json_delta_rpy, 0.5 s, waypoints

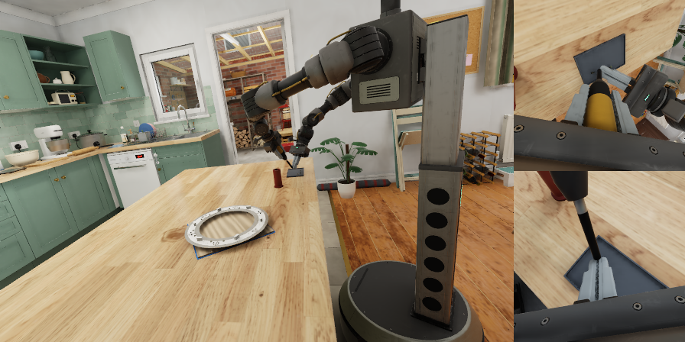R 559 -77 46, 11 60 -80, 98 -18 0, 2. L 574 4 142, -10 -56 -82, 3 -82 56, 30. Base. Camera -186 1061 440, 65 -71 -28, -76 -63 -15

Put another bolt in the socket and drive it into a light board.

{"right": {"position": {"x": 0.8, "y": 2.6, "z": 2.4}, "rotation": {"roll": 0.6, "pitch": -0.2, "yaw": 0.1}, "grip": 0.14}, "left": {"position": {"x": -0.4, "y": 0.9, "z": 1.9}, "rotation": {"roll": 0.5, "pitch": -0.1, "yaw": -0.1}, "grip": 0.01}}
